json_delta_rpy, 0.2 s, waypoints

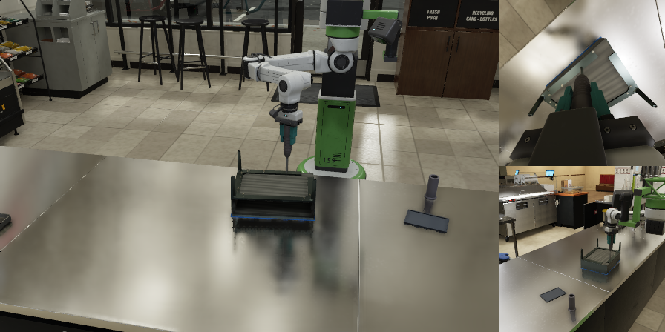R 695 -174 231, 0 0 -100, 41 91 0, 33. Base. Camera 2366 3 965, -87 -17 -45, -19 98 -1

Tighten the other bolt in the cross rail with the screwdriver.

{"arm": {"position": {"x": -0.7, "y": 0.9, "z": -5.2}, "rotation": {"roll": 0.0, "pitch": 0.0, "yaw": 0.7}, "grip": 0.25}, "base": {"forward": -0.3, "left": 0.0, "turn_left": -0.1}}
